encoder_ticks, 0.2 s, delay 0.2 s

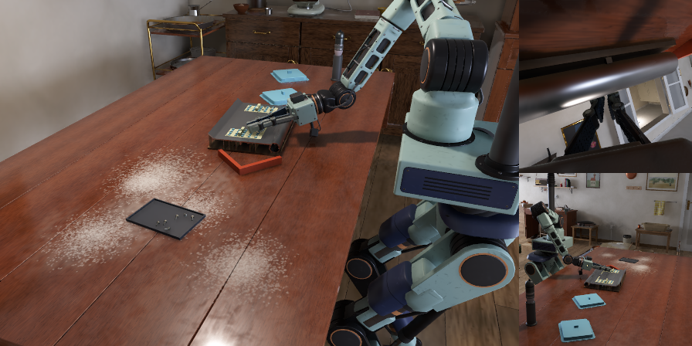R joints 80 68 33 114 79 44 9, 520 -165 54, 82 49 -27, -51 86 2, 9. Torso joints 306. Base. Camera 107 933 554, 30 -82 -49, -94 -34 0
2955,2816,2424,3350,2950,2554,2149,9,306,0,0,2048

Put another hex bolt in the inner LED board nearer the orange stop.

2955,2777,2425,3365,2931,2561,2179,21,306,0,0,2048
